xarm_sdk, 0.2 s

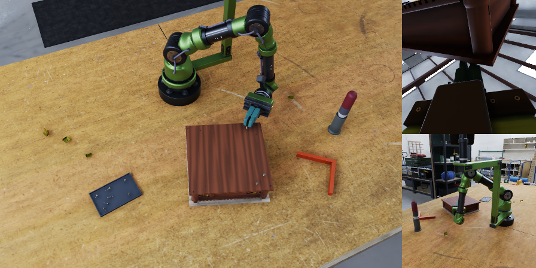R 322 126 112, 63 -76 14, 77 64 3, 6. Camera 943 -341 1097, -53 24 -81, 41 91 1
arm.set_servo_cartesian([322.2, 125.9, 112.1, 13.0, 81.9, -37.2])
arm.set_gripper_position(54)

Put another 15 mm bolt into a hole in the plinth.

arm.set_servo_cartesian([322.1, 125.9, 110.2, 12.5, 81.9, -37.6])
arm.set_gripper_position(3)
